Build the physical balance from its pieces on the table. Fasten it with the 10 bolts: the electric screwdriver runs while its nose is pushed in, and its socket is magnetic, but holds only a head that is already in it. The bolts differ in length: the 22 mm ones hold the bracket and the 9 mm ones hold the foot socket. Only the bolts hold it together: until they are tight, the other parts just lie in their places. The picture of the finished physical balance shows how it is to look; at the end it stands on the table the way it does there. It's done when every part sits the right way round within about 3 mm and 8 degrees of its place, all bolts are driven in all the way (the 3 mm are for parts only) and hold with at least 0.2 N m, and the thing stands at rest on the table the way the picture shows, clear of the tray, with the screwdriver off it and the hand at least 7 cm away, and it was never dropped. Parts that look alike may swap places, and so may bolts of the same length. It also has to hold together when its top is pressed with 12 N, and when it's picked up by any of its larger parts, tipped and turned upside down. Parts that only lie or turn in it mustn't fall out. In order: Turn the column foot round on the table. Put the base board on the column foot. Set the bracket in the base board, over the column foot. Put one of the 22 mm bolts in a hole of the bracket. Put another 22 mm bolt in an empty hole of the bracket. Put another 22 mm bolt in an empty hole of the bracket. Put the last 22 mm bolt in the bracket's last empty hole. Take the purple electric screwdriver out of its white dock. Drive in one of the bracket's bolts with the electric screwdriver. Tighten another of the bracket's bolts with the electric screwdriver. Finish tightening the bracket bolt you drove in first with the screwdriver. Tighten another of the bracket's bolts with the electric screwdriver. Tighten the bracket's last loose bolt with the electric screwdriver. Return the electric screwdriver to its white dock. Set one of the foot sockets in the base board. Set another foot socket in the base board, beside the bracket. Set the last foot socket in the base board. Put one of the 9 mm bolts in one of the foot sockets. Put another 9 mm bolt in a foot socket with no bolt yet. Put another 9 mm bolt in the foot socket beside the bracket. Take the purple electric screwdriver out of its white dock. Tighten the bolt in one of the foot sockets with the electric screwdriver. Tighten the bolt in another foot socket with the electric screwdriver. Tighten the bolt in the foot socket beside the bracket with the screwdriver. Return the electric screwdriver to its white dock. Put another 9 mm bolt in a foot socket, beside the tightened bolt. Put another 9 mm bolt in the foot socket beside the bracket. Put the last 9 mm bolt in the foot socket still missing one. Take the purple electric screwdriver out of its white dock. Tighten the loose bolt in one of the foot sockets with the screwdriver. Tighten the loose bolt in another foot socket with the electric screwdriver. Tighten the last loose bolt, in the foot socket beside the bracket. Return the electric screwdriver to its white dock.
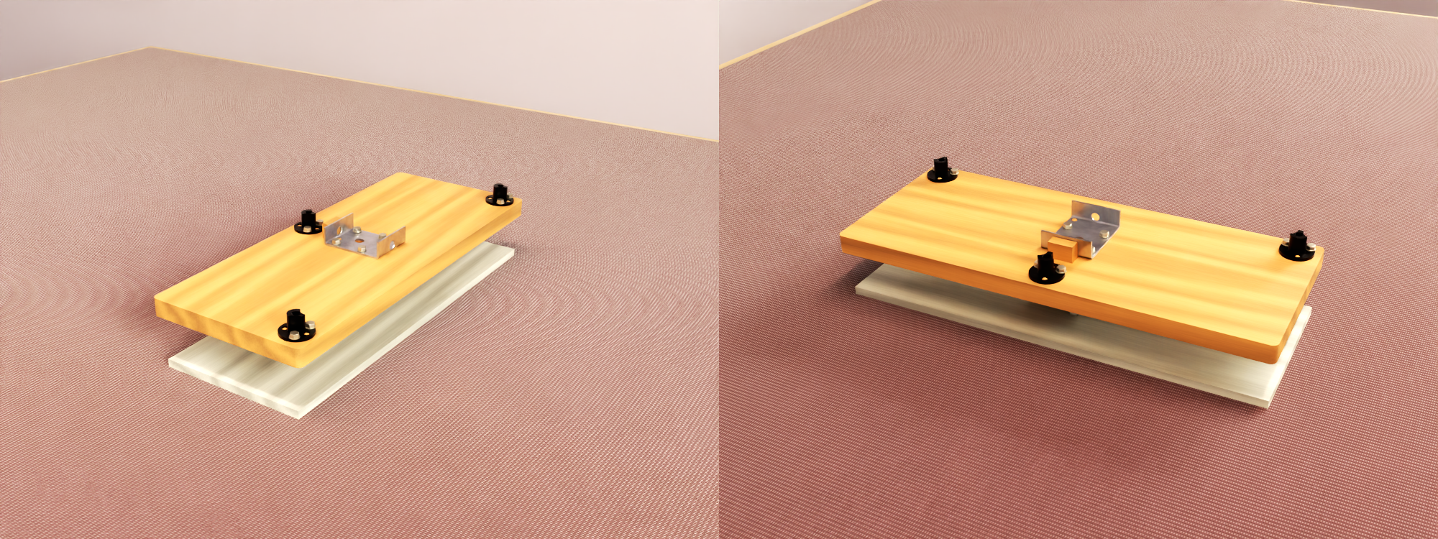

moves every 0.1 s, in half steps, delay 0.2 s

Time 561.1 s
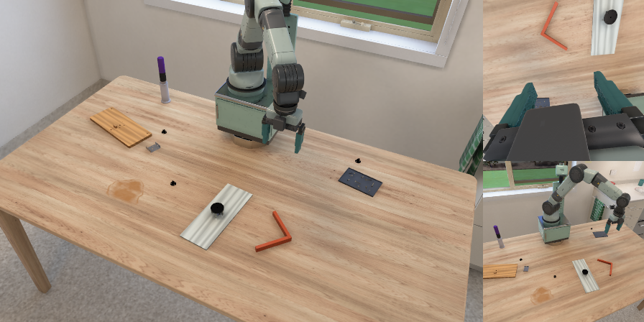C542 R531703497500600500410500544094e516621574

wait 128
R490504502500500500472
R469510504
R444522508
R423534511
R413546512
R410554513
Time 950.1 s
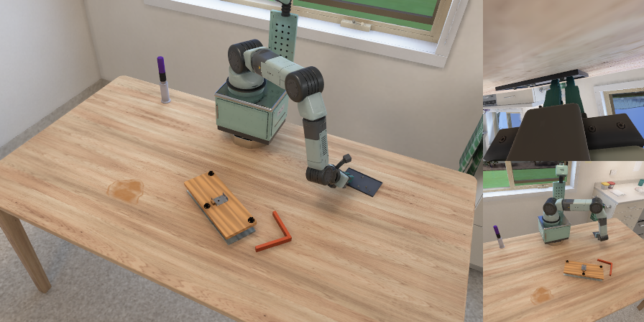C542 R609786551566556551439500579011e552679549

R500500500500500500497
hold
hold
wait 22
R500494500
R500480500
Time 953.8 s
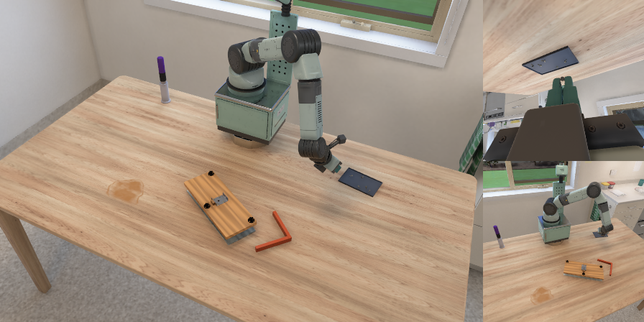C542 R588762538551577538441500580006e547650558

R411484443480502531500e505476521
R408488440480500531500
R410492442479500529500
R410494442479502529500
R411498443480502531500
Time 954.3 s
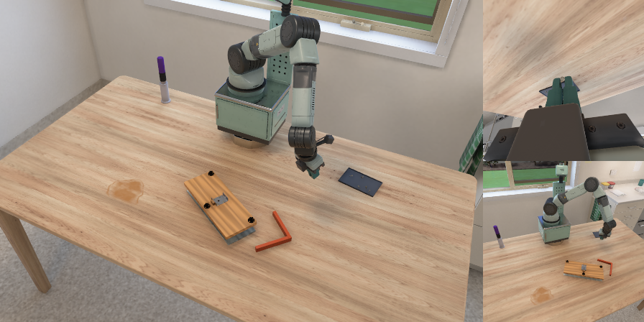C542 R564757522529593521442499581006e546642564

R408502440480502531500e519510503
R411504443480500531500
R411508443480500531500
R408512440477500531500
R408516440479502529500
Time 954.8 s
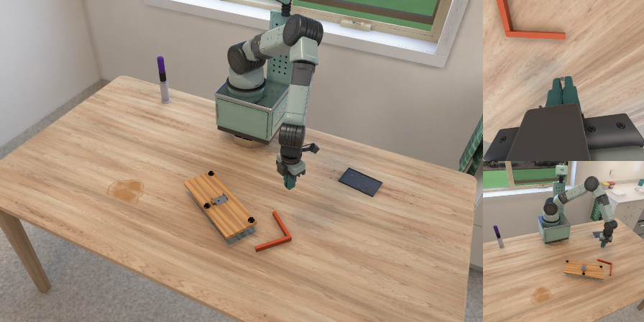C542 R541757507503600503443499582006e548643565

R410522442480502531500
R415532444482500529500
R427540452483500525500
R447546466487500518500
R468548482492500512500
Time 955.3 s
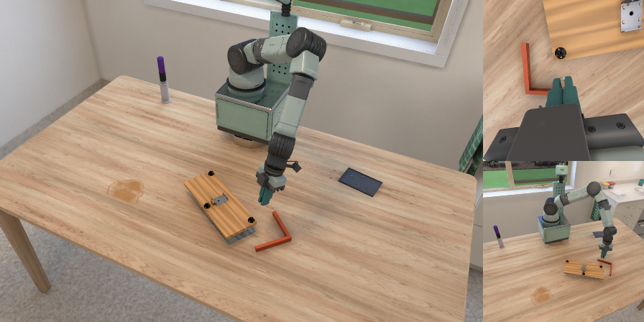C542 R518763492478596486444499583006e552652560

R488540492
R497526497
hold
hold
hold
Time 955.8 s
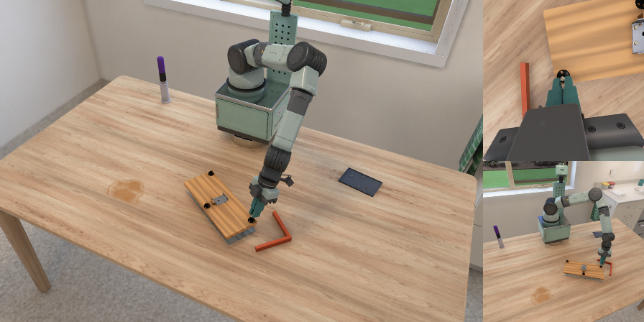C542 R512772488471594482444499583006e553662555

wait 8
R500502500
hold
R500504500
R500504500
R500506500
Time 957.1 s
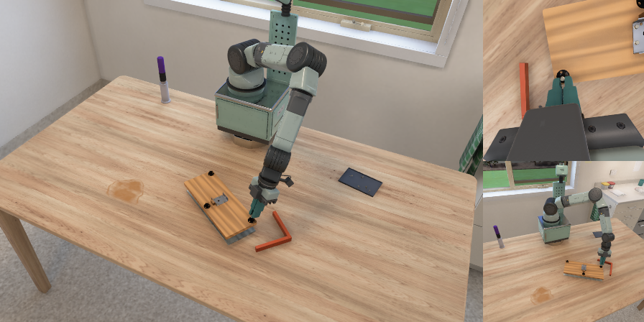C542 R512772488471594481444499583006e552662555

R501506499
R500506500
R501504501
hold
hold
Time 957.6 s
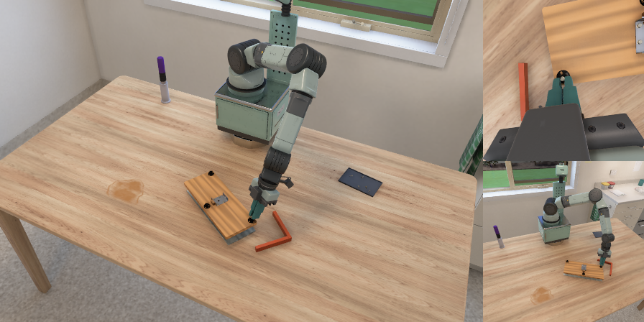C542 R512774488471594481444499583006e552663555

hold
hold
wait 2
R500500500500500500518
hold
hold
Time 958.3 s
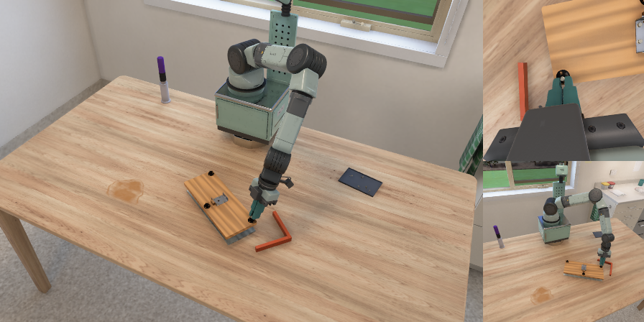C542 R512774488471594481444499583006e553663555

hold
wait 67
R500496500
R500482500
R507466504501500499500
R529452516504500493500
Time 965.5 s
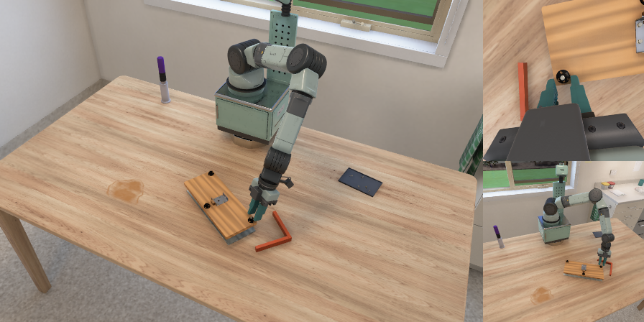C542 R512774488471594481444499583024e553663555

R549448529509500487500
R568452541513498480500e501448531
R579466547516496477500
R586474551517496475500
R587480553519498476500
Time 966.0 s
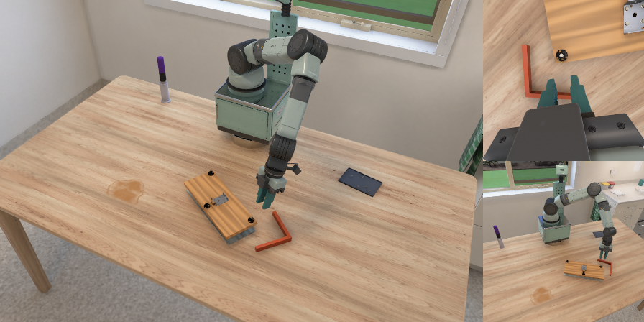C542 R522763494480597487443499583024e553652561

R589484554519498476500
R590490555519496474500
R590492555519496474500
R589494554519498474500
R592496554519498474500
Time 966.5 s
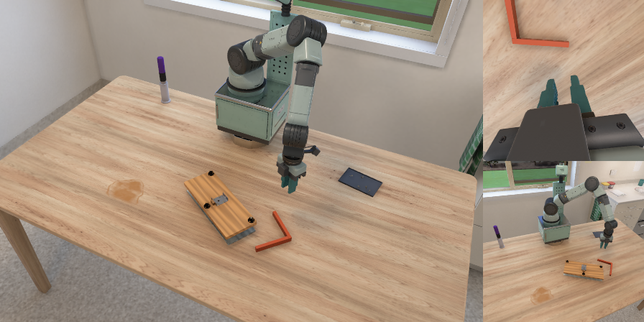C542 R544758508501600502441499581024e551643566

R589500554520498475500
R589502554520496475500
R590502553519496474500e506508497
R589504551517498475500
R589508554519498476500
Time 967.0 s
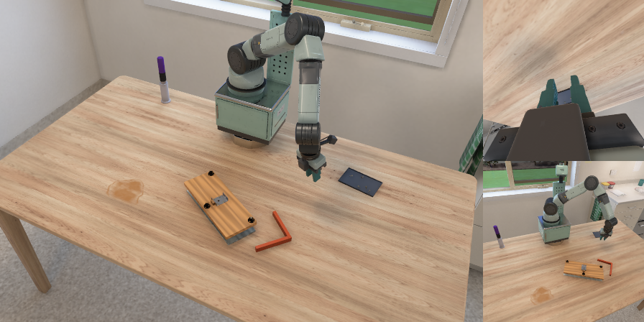C542 R568757522523595519439499579024e550641567

R587512555520496475500
R587514553520496475500
R589518551519498476500
R586522551519498476500
R586528551519498476500
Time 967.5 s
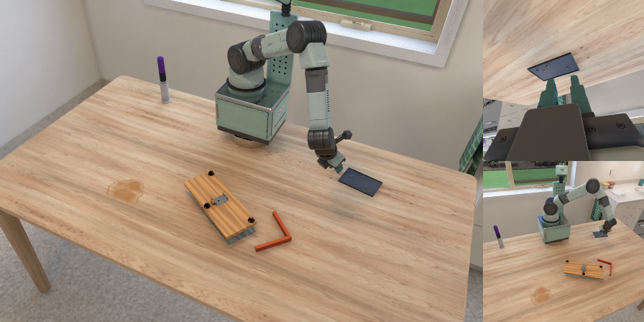C542 R591759536542583536436500577024e552646564

R586532548519498476500e522560479
R584540547517498478500
R577550546516496479500
R564562537513498482500
R548568528512500487500
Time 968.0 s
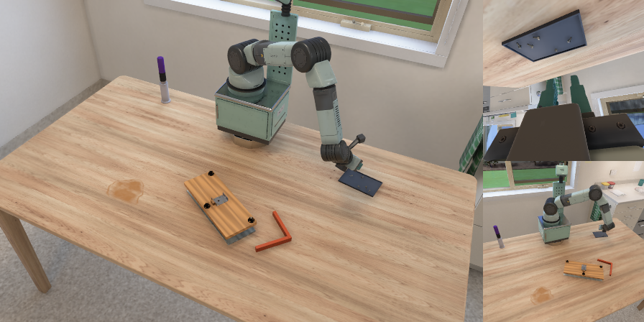C542 R614767549556566549434500575024e557660559

R528560514507500493500
R512544505
R501524501
R500508500
hold
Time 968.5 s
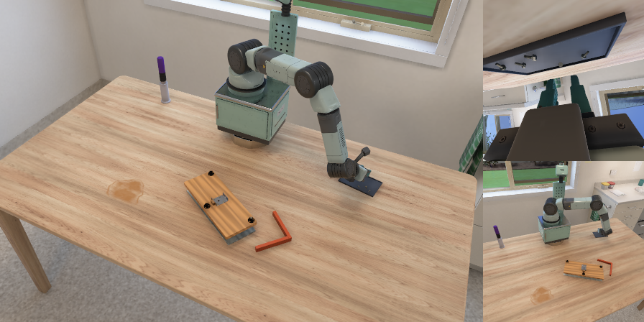C542 R625782556561556556433500574024e560679555

hold
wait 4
R500500500500500500493
R500506500
R497514500
R497518500500500500493
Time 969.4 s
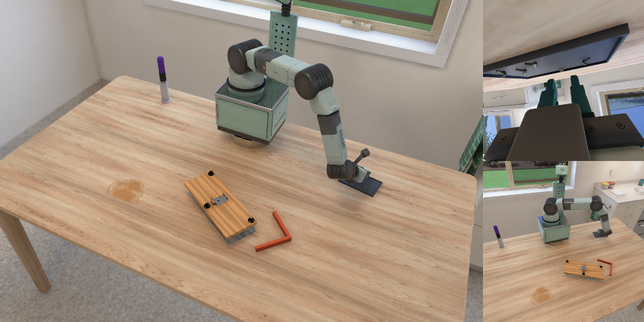C542 R625783556562556555433500574024e560680555

R499516499500500500494
hold
R500504500
R500500500500500500496
hold
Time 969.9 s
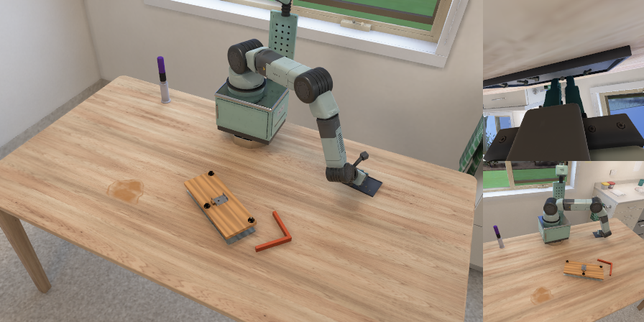C542 R624786556562556555433500574011e560683554

R500500500500500500497
hold
hold
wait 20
R500496500
R500482500e503482506
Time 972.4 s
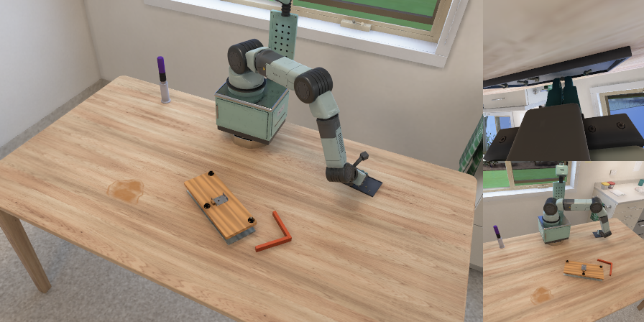C542 R624786556562556555433500574006e560683554

R494464497500502500500
R477446487497504503500
R455434475495510506500
R436438466491514510500
R420448460489518515500e464414510
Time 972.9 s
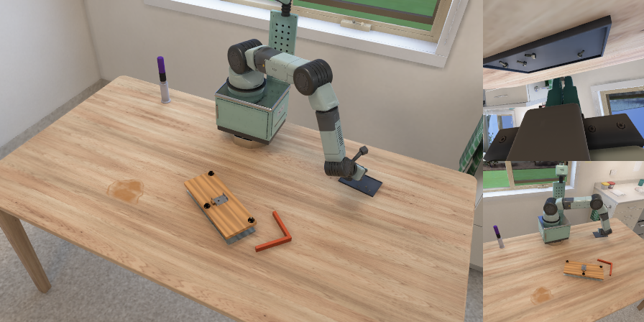C542 R621778554562558553435500576006e559676555

R409458457491520516500
R405466459491520516500
R403470461489522517500
R401472463488522519500
R395476467490524520500e468442523
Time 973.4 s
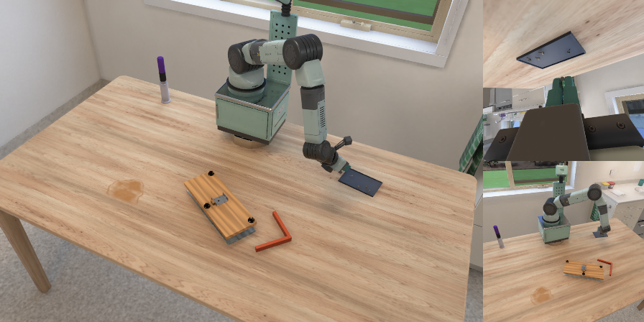C542 R599766544562570536449500586006e549654557

R394480468491524522500
R397484474493524523500
R393486478494526524500
R393488484494526524500
R390488487493528526500
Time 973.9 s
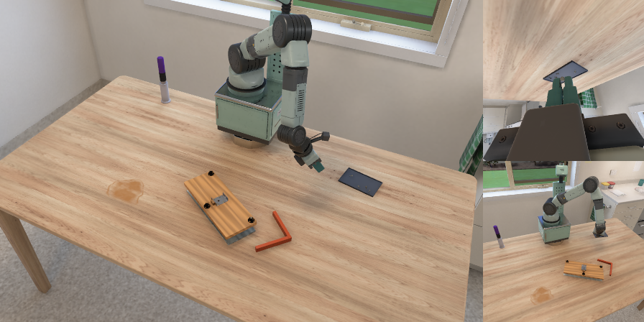C542 R572760535553583517470500595006e539640562

R395488491496528526500e487468526
R391490492497528527500
R391494498498528528500
R391496501500530530500
R390498505501532531500
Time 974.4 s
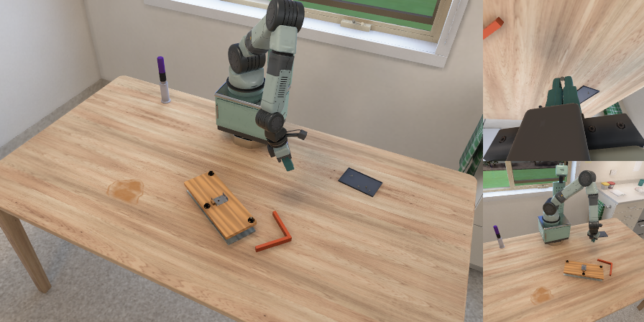C542 R543757532535594501495501600006e533631568

R393500508504532531500e517500508
R394504509506534532500
R394506512507534534500
R393508516509534532500
R390512519511536532500
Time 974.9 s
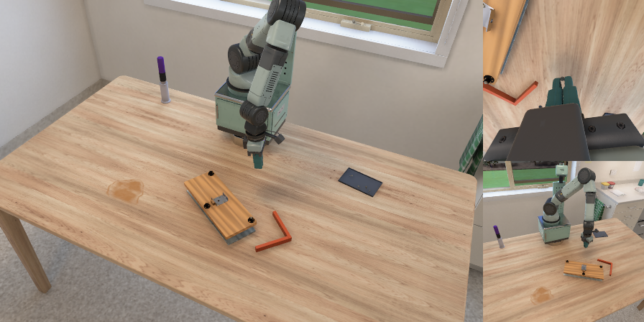C542 R515757534508600497524501597006e535629571

R391516522514538532500
R398520523516536530500e539570457
R401528526517534529500
R411536527515530525500
R434544521514522518500
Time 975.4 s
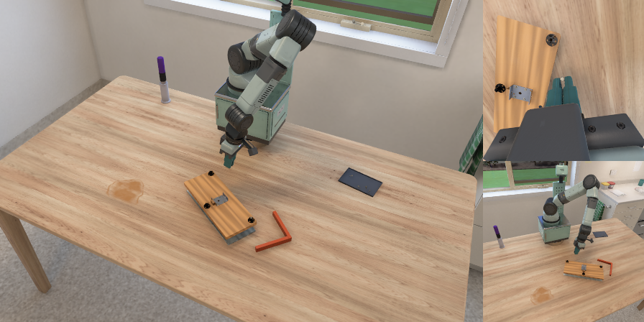C542 R487761540481598511554501584006e543640563

R461546513509514511500
R480540507
R494528503
R500514500
hold
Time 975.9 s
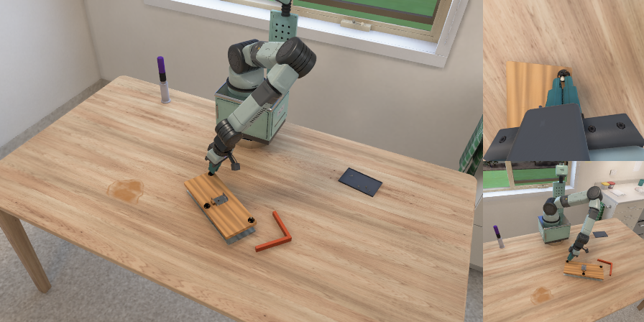C542 R474771543473594522566501575006e543657552

R500500500
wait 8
R500502500
R500504500
R500506500
R500506500
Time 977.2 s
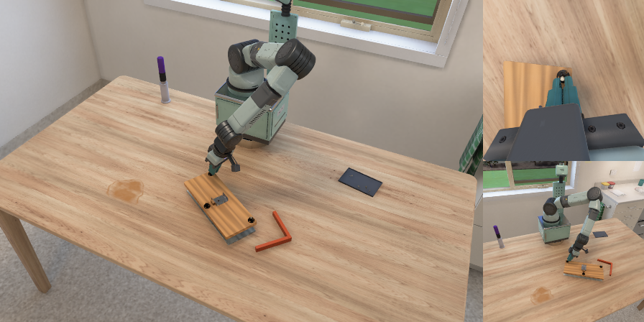C542 R474772544473594522566501576006e543658551

R500506500
R499506499
hold
hold
hold
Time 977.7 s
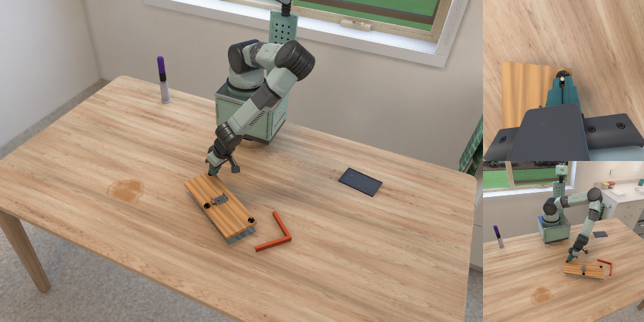C542 R474774543473594522566501576006e542659551

hold
R500500500
hold
hold
R500500500500500500518
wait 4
